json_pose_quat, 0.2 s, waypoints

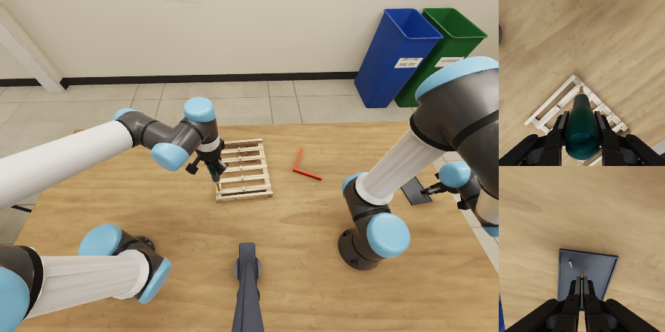R 265 -750 53, 20 6 -98, -29 96 0, 2. L 319 112 194, 0 1 -100, 64 77 1, 37. Camera -91 -2 850, 53 -2 -85, -3 -100 0
{"right": {"position": [0.265, -0.750, 0.053], "rotation": [0.102, -0.146, 0.984, 0.017], "gripper": 0.002}, "left": {"position": [0.319, 0.112, 0.194], "rotation": [0.002, -0.338, -0.941, -0.005], "gripper": 0.037}}

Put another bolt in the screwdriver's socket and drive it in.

{"right": {"position": [0.269, -0.734, 0.080], "rotation": [0.080, -0.134, 0.988, 0.015], "gripper": 0.000}, "left": {"position": [0.319, 0.112, 0.191], "rotation": [0.000, -0.339, -0.941, -0.005], "gripper": 0.027}}
